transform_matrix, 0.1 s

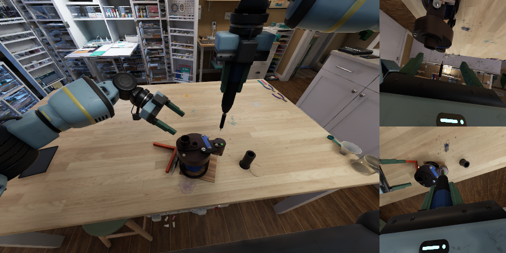R 505 -156 375, 0 0 -100, -11 -99 0, 32. L 547 0 224, -30 -77 -56, 93 -36 0, 90. Base. Head -6 45. Camera 199 -8 543, 70 -8 -71, -11 -99 0
right matrix: 0.994 -0.106 -0.001 0.505 -0.106 -0.994 -0.004 -0.156 0.000 0.004 -1.000 0.375; gripper: 0.032
left matrix: 0.203 0.933 -0.296 0.547 0.524 -0.359 -0.772 0.000 -0.827 0.001 -0.562 0.224; gripper: 0.090
base: 0.000 0.000 0.000
head: -0.110 0.784

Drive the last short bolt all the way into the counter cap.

right matrix: 0.993 -0.116 -0.001 0.504 -0.116 -0.993 -0.002 -0.151 -0.001 0.002 -1.000 0.366; gripper: 0.001
left matrix: 0.203 0.934 -0.295 0.547 0.526 -0.357 -0.772 0.000 -0.826 0.001 -0.564 0.224
